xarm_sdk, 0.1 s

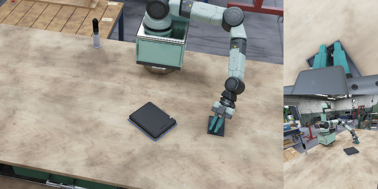R 441 327 21, 63 -27 -73, -40 -92 0, 14. Camera 1547 169 1249, -71 -12 -69, -20 98 3
arm.set_servo_cartesian([440.8, 327.5, 21.3, -179.9, -43.0, -23.5])
arm.set_gripper_position(130)

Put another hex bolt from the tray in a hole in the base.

arm.set_servo_cartesian([440.9, 327.2, 19.5, -179.8, -42.9, -23.6])
arm.set_gripper_position(128)
